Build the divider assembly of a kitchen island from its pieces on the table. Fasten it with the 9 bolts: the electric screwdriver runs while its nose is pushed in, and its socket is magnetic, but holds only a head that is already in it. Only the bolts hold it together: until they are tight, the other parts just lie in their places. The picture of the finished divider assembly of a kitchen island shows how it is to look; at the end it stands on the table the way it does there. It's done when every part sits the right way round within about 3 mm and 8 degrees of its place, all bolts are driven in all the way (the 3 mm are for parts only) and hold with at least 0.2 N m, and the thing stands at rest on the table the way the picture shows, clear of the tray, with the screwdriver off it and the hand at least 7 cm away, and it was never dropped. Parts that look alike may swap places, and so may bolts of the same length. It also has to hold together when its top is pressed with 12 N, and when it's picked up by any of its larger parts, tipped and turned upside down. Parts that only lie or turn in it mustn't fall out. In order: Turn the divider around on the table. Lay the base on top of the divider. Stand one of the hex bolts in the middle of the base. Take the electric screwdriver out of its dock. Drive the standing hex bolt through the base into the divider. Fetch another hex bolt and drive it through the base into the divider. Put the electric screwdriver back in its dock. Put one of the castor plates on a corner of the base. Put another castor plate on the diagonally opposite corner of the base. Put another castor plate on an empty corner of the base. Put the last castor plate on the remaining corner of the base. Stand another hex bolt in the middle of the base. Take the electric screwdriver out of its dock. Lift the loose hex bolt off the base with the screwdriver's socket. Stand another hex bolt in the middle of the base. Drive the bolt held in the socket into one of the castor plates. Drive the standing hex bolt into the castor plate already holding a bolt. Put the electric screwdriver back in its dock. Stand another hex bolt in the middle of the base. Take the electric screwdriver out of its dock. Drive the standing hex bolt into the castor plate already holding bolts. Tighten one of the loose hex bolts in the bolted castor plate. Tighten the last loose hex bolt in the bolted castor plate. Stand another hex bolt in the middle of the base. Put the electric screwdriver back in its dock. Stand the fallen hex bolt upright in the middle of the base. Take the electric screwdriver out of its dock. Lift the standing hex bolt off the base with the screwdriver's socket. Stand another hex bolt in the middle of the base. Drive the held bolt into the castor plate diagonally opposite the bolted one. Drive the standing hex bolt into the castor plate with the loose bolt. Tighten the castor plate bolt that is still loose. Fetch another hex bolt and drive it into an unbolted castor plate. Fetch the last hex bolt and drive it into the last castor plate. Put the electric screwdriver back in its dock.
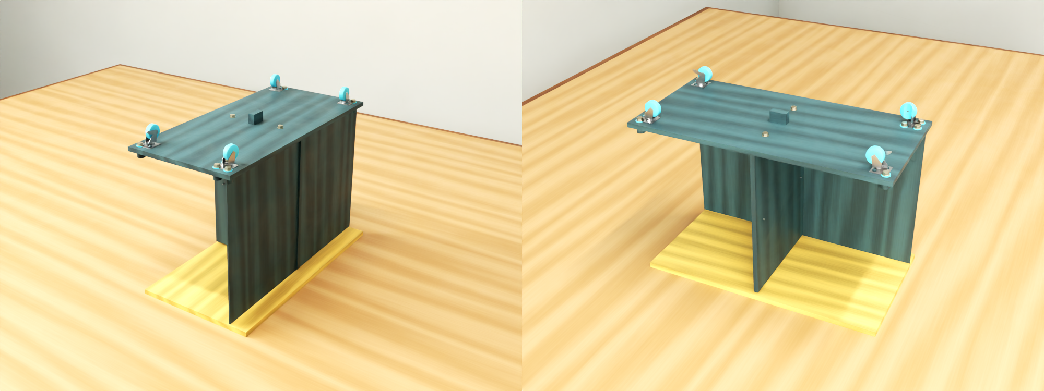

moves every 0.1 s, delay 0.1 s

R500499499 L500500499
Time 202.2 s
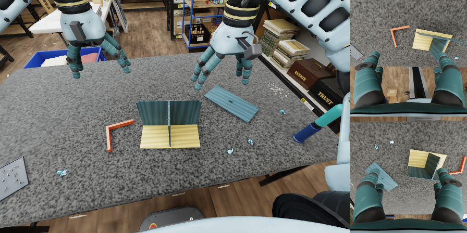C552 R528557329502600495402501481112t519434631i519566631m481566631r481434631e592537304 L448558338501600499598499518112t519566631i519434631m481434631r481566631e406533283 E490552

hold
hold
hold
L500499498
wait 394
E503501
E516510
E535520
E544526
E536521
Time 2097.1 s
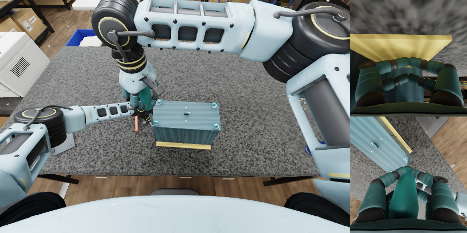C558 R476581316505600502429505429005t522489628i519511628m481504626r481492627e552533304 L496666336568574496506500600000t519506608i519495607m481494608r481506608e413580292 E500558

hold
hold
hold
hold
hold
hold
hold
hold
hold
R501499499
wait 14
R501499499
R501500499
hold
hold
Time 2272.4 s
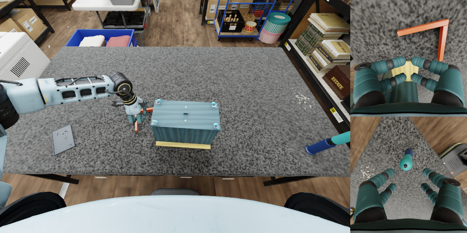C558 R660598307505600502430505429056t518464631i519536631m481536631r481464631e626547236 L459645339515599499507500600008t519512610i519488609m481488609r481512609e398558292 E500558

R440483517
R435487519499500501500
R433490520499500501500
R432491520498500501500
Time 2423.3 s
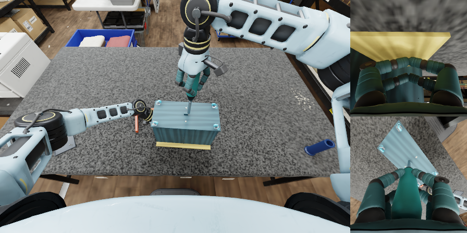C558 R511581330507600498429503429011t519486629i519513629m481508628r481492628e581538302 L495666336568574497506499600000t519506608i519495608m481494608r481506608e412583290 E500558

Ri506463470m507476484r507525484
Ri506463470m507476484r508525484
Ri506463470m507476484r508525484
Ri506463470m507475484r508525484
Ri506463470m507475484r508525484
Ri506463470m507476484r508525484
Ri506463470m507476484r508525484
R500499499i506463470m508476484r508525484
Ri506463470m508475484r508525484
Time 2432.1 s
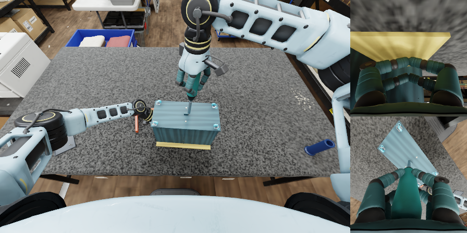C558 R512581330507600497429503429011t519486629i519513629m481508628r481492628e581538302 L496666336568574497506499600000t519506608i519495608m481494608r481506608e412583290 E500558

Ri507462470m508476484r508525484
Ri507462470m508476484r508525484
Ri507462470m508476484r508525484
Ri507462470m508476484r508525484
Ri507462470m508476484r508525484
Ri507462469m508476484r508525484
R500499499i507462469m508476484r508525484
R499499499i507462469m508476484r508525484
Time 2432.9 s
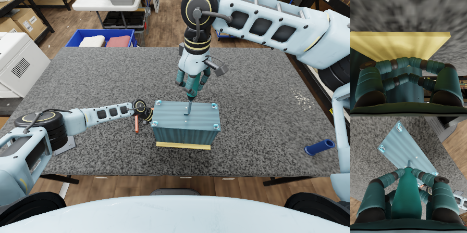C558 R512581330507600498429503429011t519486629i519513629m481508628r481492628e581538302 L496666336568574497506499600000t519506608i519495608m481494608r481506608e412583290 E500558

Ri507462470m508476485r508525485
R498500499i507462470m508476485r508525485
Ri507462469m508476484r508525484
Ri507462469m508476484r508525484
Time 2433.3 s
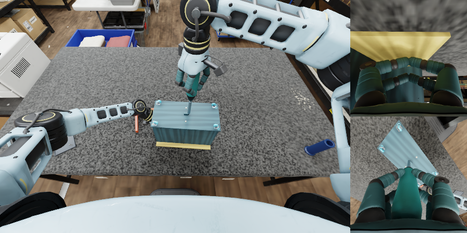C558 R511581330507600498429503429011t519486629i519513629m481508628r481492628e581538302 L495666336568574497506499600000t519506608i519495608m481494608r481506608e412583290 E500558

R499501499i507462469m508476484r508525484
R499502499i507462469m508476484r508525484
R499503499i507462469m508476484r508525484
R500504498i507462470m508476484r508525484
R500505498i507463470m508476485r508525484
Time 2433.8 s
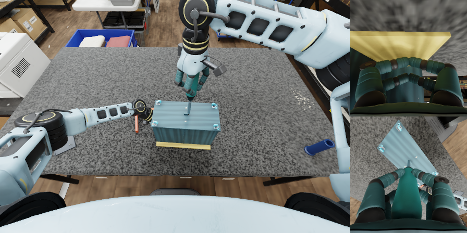C558 R511581330508600498429504429011t519486629i519513629m481508628r481492628e580538302 L495666336568574497506499600000t519506608i519495608m481494608r481506608e412583290 E500558

R500505499i507463470m508476485r508525484
Ri507463470m508476485r508525485
R500503499i507463470m508476484r508525484
Ri507463470m508476484r508525484
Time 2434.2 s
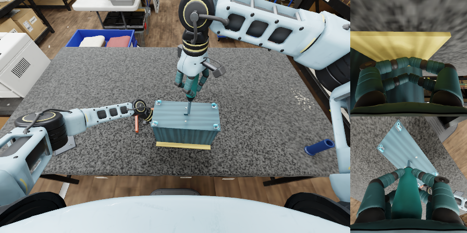C558 R511582330508600498429504429011t519486629i519513629m481508628r481492628e581538302 L495666336568574497506499600000t519506608i519495608m481494608r481506608e412583290 E500558

Ri507463470m508476484r508525484
Ri507463470m508476484r508525484
Ri507463470m508476484r508525484
Ri507463470m508476484r508525484
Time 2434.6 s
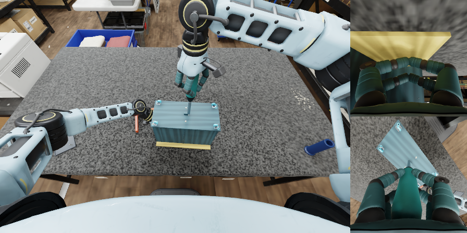C558 R511582330508600497429504429011t519486629i519513629m481508628r481492628e580538302 L495666336568574497506499600000t519506608i519495608m481494608r481506608e412583291 E500558

Ri507463470m508476484r508525484
Ri507463470m508476484r508525484
Ri507463470m508476484r508525484
Ri507463470m508476484r508525484
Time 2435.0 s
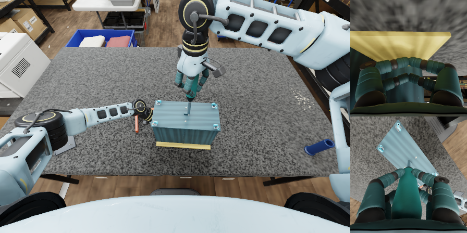C558 R511582330508600497429504429011t519486629i519513629m481508628r481492628e580538302 L495666336568574497506499600000t519506608i519495608m481494608r481506608e412583291 E500558

Ri507463470m508476484r508525484
Ri507463470m508476485r508525484
R501500499i507463470m508476485r508525484
R501498499i507463470m508476484r508525484
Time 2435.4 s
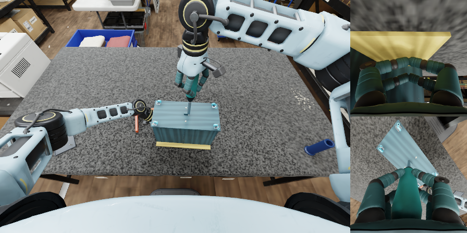C558 R511582330508600497429504429011t519486629i519513629m481508628r481492628e580538302 L495666336568574497506499600000t519506608i519495608m481494608r481506608e412583291 E500558

R502497499i507463470m508476484r508525484
R502497499i507463470m508476484r508525484
Ri507463470m508476485r508525484
R501498499i507463470m508476485r508525484
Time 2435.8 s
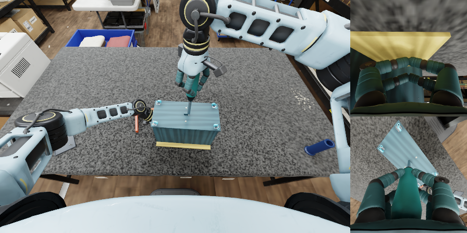C558 R511582330507600497429503429011t519486629i519513629m481508628r481492628e581538302 L496666336568573497506499600000t519506608i519495608m481494608r481506608e412583290 E500558

Ri507463470m508476485r508525484
Ri507463470m508476485r508525484
R500498498501500500500i507463470m508476485r508525484
Ri507463470m508476485r508525484
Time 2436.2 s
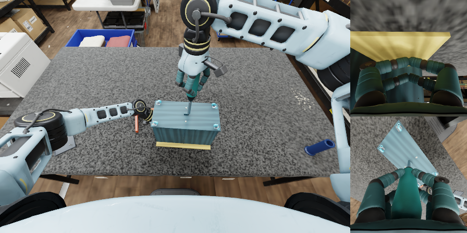C558 R511581330507600497429503429011t519486629i519513629m481508628r481492628e581538302 L496666336568574497506499600000t519506608i519495608m481494608r481506608e412583290 E500558

Ri507463470m508476485r508525484
Ri507463470m508476485r508525484
Ri507463470m508476485r508525484
Ri507463470m508476485r508525484
Ri507463470m508476485r508525484
Ri507463470m508476485r508525484
Ri507463470m508476485r508525484
Ri507463470m508476485r508525484
Ri507463470m508476485r508525484
R500495499i507463470m508476485r508525484
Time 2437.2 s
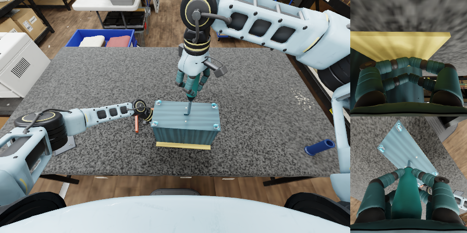C558 R511581329507600498429504429011t519486629i519513629m481508628r481492628e581538302 L495666336568574497506499600000t519506608i519495608m481494608r481506608e412583290 E500558

R499486499i507463470m508476485r508525484
R492480497i507463470m508476485r508525484
R476480494i507463470m508476485r508525484
R465484491500500501500i507463470m508476485r508525484
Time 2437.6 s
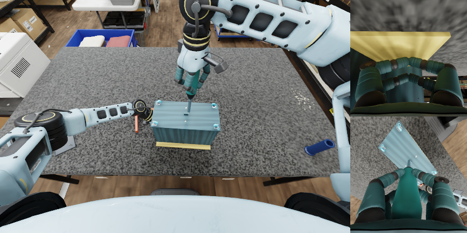C558 R510578329507600498429504429011t519486629i519513629m481508628r481492628e580537302 L495666336568574497506499600000t519506608i519495608m481494608r481506608e412583290 E500558

R461488490i507463470m508476485r508525484
R468491491501500501500i507463470m508476485r508525484
Ri507463470m508476485r508525484
R492497496i507463470m508476485r508525484
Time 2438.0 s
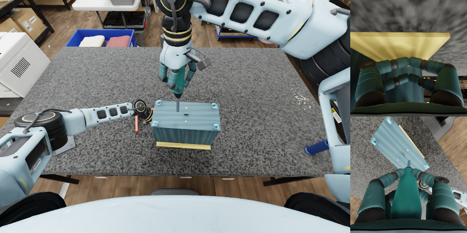C558 R499574327507600498429504429011t519486629i519513629m481508628r481492628e572534304 L496666336568573497506499600000t519506608i519495608m481494608r481506608e413583290 E500558

Ri507463470m508476485r508525484
Ri507463470m508476485r508525484
Ri507463470m508476485r508525484
Ri507463470m508476485r508525484
Ri507463470m508476485r509525484
Ri507463470m508476485r509525484
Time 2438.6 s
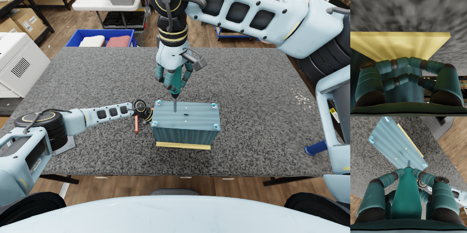C558 R498574327506600499429504429011t519486629i519513629m481508628r481492628e570534304 L496666336568573497506499600000t519506608i519495608m481494608r481506608e412583290 E500558

Ri507463470m508476485r509525484
Ri507463470m508476485r509525484
Ri507463470m508476484r509525484
Ri507463470m508476484r509525484
Ri507463470m508476485r509525484
Ri507463470m508476485r509525484
Ri507463470m508476485r509525484
Ri507463470m508476484r509525484
Ri507463470m508476484r509525484
Ri507463470m508476484r509525484
Ri507463470m508476484r509525484
Ri507463470m508476484r509525484
Ri507463470m508476484r509525484
Ri507463470m508476484r509525484
Ri507463470m508476484r509525484
Ri507463470m509476484r509525484
Ri507463470m509476484r509525484
Ri507463470m509476484r509525484
Ri507463470m509476484r509525484
Ri507463470m509476484r509525484
Ri507463470m509476484r509525484
Ri507463470m509476484r509525484
Ri507463470m509476484r509525484
Ri507463470m509476484r509525484
Ri507463470m509476484r509525484
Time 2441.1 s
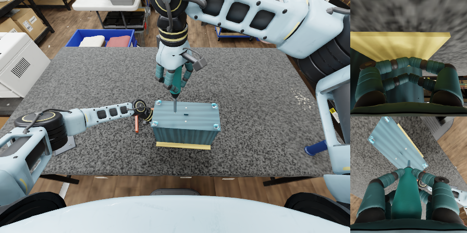C558 R498574327506600499429504429011t519486629i519513629m481508628r481492628e570534304 L496666336568573497506499600000t519506608i519495608m481494608r481506608e412583290 E500558

Ri507463470m509476484r509525484
Ri507463470m509476484r509525484
Ri507463470m509476484r509525484
Ri507463470m509476484r509525484
Ri507463470m509476484r509525484
Ri507463470m509476484r509525484
Ri507463470m509476484r509525484
Ri507463470m509476484r509525484
Ri507463470m509476484r509525484
Ri507463470m509476484r509525484
Ri507463470m509476484r509525484
Ri507463470m509476484r509525484
Ri507463470m509476484r509525484
Ri507463470m509476484r509525484
Ri507463470m509476484r509525484
Ri507463471m509476485r509525484
Ri507463471m509476485r509525484
Ri507463470m509476484r509525484
Ri507463470m509476484r509525484
Ri507463471m509476485r509525484
Ri507463471m509476485r509525484
Ri507463471m509476485r509525484
Ri507463471m509476485r509525484
Ri507463471m509476485r509525484
Ri507463471m509476485r509525484
Ri507463471m509476485r509525484
Ri507463471m509476485r509525484
Ri507463471m509476485r509525484
Ri507463471m509476485r509525484
Ri507463471m509476485r509525484
Ri507463471m509476485r509525484
Ri507463471m509476485r509525484
Ri507463471m509476485r509525484
Ri507463471m509476485r509525484
Ri507463471m509476485r509525484
Ri507463471m509476485r509525484
Ri507463471m509476485r509525484
Ri507463471m509476485r509525484
Ri507463471m509476485r509525484
Ri507463471m509476485r509525484
Ri507463471m509476485r509525484
Ri507463471m509476485r509525484
Ri507463471m509476485r509525484
Ri507463471m509476485r509525484
Ri507463471m509476485r509525484
Ri507463471m509476485r509525484
Ri507463471m509476485r509525484
Ri507463471m509476485r509525484
Ri507463471m509476485r509525484
Ri507463471m509476485r509525484
Ri507463471m509476485r509525484
Ri507463471m509476485r509525484
Ri507463471m509476485r509525484
Ri507463471m509476485r509525484
Ri507463471m509476485r509525484
Ri507463471m509476485r509525484
Ri507463471m509476485r509525484
Ri507463471m509476485r509525484
Ri507463471m509476485r509525484
Ri507463471m509476485r509525484
Ri507463471m509476485r509525484
Ri507463471m509476485r509525484
Ri507463471m509476485r509525484
Ri507463471m509476485r509525484
Ri507463471m509476485r509525484
Ri507463471m509476485r509525484
Ri507463471m509476485r509525484
R497497498i507463471m509476485r509525484
R490496498i507463471m509476485r509525484
R480495497i507463471m509476485r509525484
R471495494i507463471m509476485r509525484
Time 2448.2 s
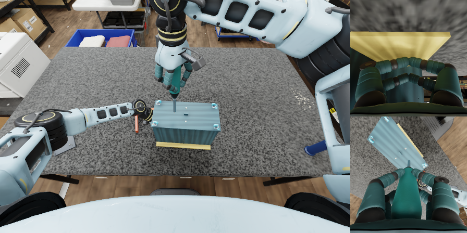C558 R497574327506600499429503429011t519486629i519513629m481508628r481492628e568534304 L495666336568574497506499600000t519506608i519495608m481494608r481506608e412583290 E500558

R465496491499500500500i507463471m509476485r509525484
R463499490498500500500i507463471m509476485r509525484
R466501490497500501500i507463471m509476485r509525484
R472502492497500501500i507463471m509476485r509525484
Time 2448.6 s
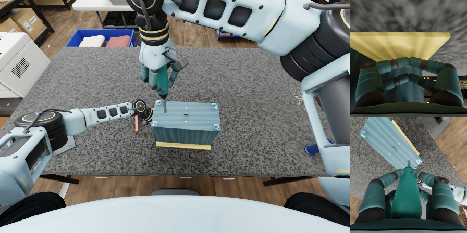C558 R487573325507600497429503429011t519486629i519513629m481508628r481492628e559532305 L496666336568573497506499600000t519506608i519495608m481494608r481506608e412583290 E500558

R481501494i507463471m509476485r509525484
R490500496i507463471m509476485r509525484
R496499497i507463471m509476485r509525484
Ri507463471m509476485r509525484
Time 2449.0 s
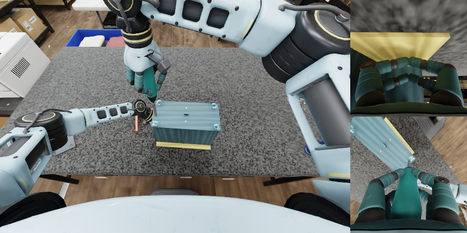C558 R479574323506600495429501429011t519486629i519513629m481508628r481492628e552533304 L496666336568573497506499600000t519506608i519495608m481494608r481506608e413583290 E500558

Ri507463471m509476485r509525484
R501498498500500500500i507463471m509476485r509525484
Ri507463471m509476485r509525484
Ri507463471m509476485r509525484
Ri507463471m509476485r509525484
Ri507463471m509476485r509525484
Ri507463471m509476485r509525484
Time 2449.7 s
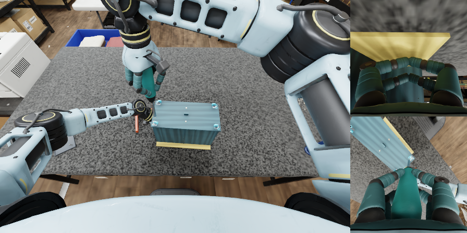C558 R479574323506600494429500429011t519486629i519513629m481508628r481492628e551533304 L496666336568573497506499600000t519506608i519495608m481494608r481506608e412583290 E500558

Ri507463471m509476485r509525484
Ri507463471m509476485r509525484
Ri507463471m509476485r509525484
Ri507463471m509476485r509525484
Ri507463471m509476485r509525484
Ri507463471m509476485r509525484
Ri507463471m509476485r509525484
Ri507463471m509476485r509525484
Ri507463471m509476485r509525484
Rt497524487i507463471m509476485r509525484
Ri507463471m509476485r509525484
Ri507463471m509476485r509525484
Ri507463471m509476485r509525484
Ri507463471m509476485r509525484
Ri507463471m509476485r509525484
Ri507463471m509476485r509525484
Ri507463471m509476485r509525484
Ri507463471m509476485r509525484
Ri507463471m509476485r509525484
Ri507463471m509476485r509525484
Ri507463471m509476485r509525484
Ri507463471m509476485r509525484
Ri507463471m509476485r509525484
Ri507463471m509476485r509525484
Ri507463471m509476485r509525484
Ri507463471m509476485r509525484
Ri507463471m509476485r509525484
Ri507463471m509476485r509525484
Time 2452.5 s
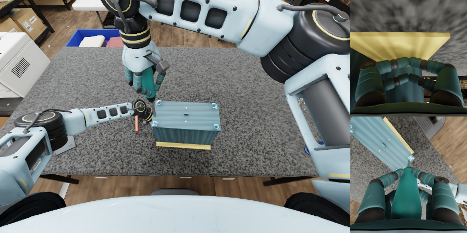C558 R479574323506600494429500429011t519485629i519513629m481508628r481492628e551533304 L496666336568573497506499600000t519506608i519495608m481494608r481506608e412583290 E500558

Ri507463471m509476485r509525484
Ri507463471m509476485r509525484
Ri507463471m509476485r509525484
Ri507463471m509476485r509525484
Ri507463471m509476485r509525484
Ri507463471m509476485r509525484
Ri507463471m509476485r509525484
Ri507463471m509476485r509525484
Ri507463471m509476485r509525484
Ri507463471m509476485r509525484
Ri507463471m509476485r509525484
Ri507463471m509476485r509525484
Ri507463471m509476485r509525484
Ri507463471m509476485r509525484
Ri507463471m509476485r509525484
Ri507463471m509476485r509525484
Ri507463471m509476485r509525484
R502500499i507463471m509476485r509525484
R503504499i507463471m509476485r509525484
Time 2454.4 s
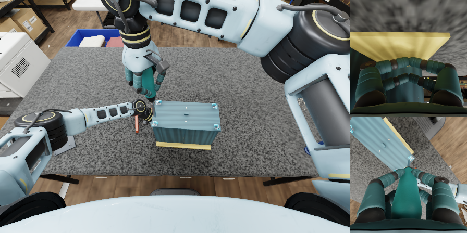C558 R479574323506600494429500429011t519485629i519513629m481508628r481492628e551533304 L496666336568573497506499600000t519506608i519495608m481494608r481506608e412583290 E500558

R505509498i507463471m509476485r509525484
R505511497i507463471m509476485r509525484
R504512497i507463471m509476485r509525484
R502511496i507463471m509476485r509525484
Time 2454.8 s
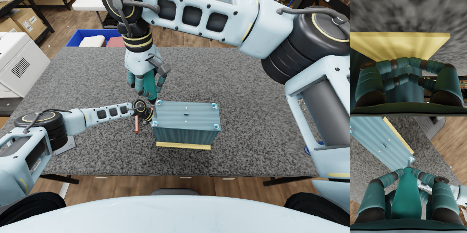C558 R479576323506600495429500429011t519485629i519513629m481508628r481492628e553534305 L496666336568573497506499600000t519506608i519495608m481494608r481506608e412583290 E500558

R501508495i507463471m509476485r509525484
Ri507463471m509476485r509525484
R501501497i507463471m509476485r509525484
Ri507463471m509476485r509525484
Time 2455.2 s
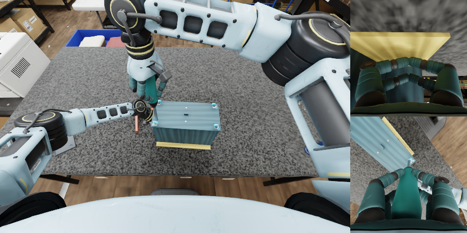C558 R480580322506600495429500429011t519485629i519513629m481508628r481492628e553536305 L496666336568573497506499600000t519506608i519495608m481494608r481506608e412583290 E500558

Ri507463471m509476485r509525484
Ri507463471m509476485r509525484
Ri507463471m509476485r509525484
Ri507463471m509476485r509525484
Ri507463471m509476485r509525484
Ri507463471m509476485r509525484
Ri507463471m509476485r509525484
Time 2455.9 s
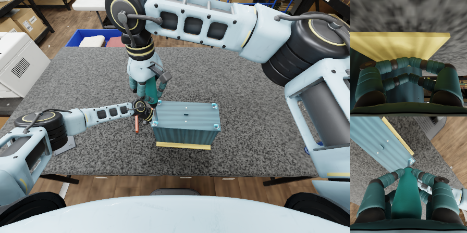C558 R480580322506600494429500429011t519485629i519513629m481508628r481492628e554536305 L496666336568573497506499600000t519506608i519495608m481494608r481506608e412583290 E500558

Ri507463471m509476485r509525484
Ri507463471m509476485r509525484
Ri507463471m509476485r509525484
Ri507463471m509476485r509525484
Ri507463471m509476485r509525484
R501499499i507463471m509476485r509525484
R501500499i507463471m509476485r509525484
Ri507463471m509476485r509525484
R501501498i507463471m509476485r509525484
Ri507463471m509476485r509525484
